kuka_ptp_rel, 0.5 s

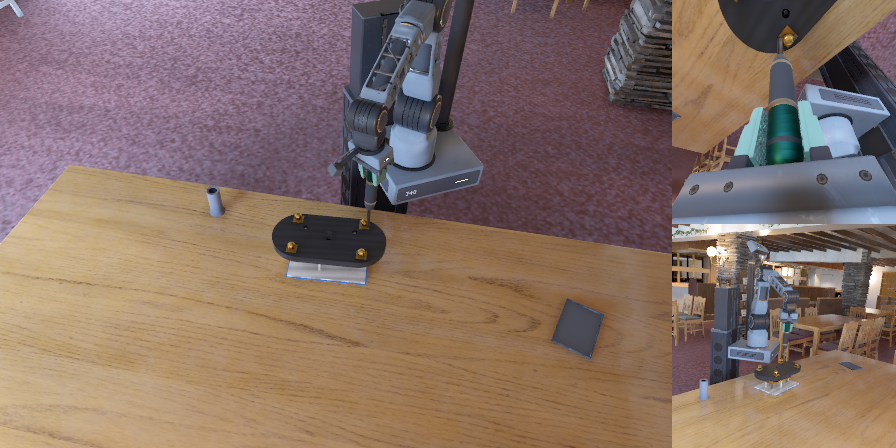R joints 47 2 113 3 76 16, 294 -234 300, -9 18 -98, -90 -43 0, 30. Torso joints 480. Base. Camera 1112 -624 1088, -64 23 -73, 33 94 1

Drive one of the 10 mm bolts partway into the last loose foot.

PTP_REL {A1 -0.16, A2 0.01, A3 0.29, A4 0.03, A5 -0.31, A6 0.13}
GRIP(0.0)
